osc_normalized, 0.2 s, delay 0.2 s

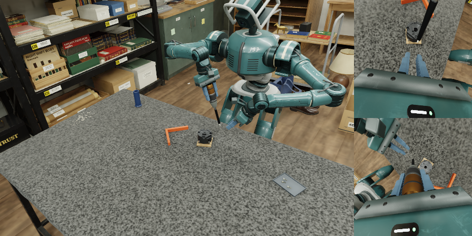R 451 15 1045, -6 25 -97, 92 -36 -15, 38. L 436 110 902, 13 -62 -78, -98 -21 0, 18. Base. Camera 1412 636 1671, -63 -56 -54, -63 78 -7

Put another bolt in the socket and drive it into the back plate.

[0.017, -0.091, -0.049, -0.019, 0.101, -0.381, 1.00, 0.071, 0.294, -0.023, 0.186, 0.030, 0.003, 0.68, 0.000, 0.000, 0.000]
